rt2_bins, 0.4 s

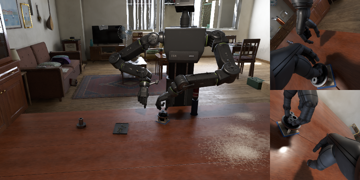R 367 -230 65, 0 0 -100, 100 0 0, 15, tips 12 20 104, 13 59 105, 6 37 63, -8 34 55, -18 33 50. L 414 -117 74, -3 -2 -100, 10 99 -2, 19, tips 13 -23 104, 20 -55 105, 5 -56 105, -8 -34 56, -18 -32 50. Base. Camera 1532 -79 582, -93 -17 -33, -18 98 -1

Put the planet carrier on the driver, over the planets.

0 128 128 128 128 128 128 208 128 128 128 128 128 128 128 128 128 128 128 128 128 128 128 135 127 136 128 128 128 193 128 128 128 128 128 128 128 128 128 128 128 128 128 128 128 128 128 128
